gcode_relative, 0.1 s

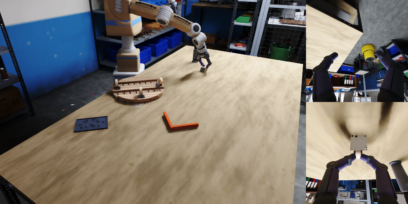R 601 -333 39, 34 32 -89, -68 73 0, 7, tips 0 -9 145, 0 14 146. L 435 273 262, 42 0 -91, 0 100 0, 99, tips 0 58 146, 0 -58 147. Base. Camera 274 -1785 606, -3 86 -51, 100 3 0

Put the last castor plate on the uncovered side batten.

T1 G91 G1 X0.3 Y0.4 Z2.9 A0.0 B0.0 C0.0 S0.0
T2 G91 G1 X0.0 Y0.0 Z0.0 A0.0 B0.0 C0.0 S99.8
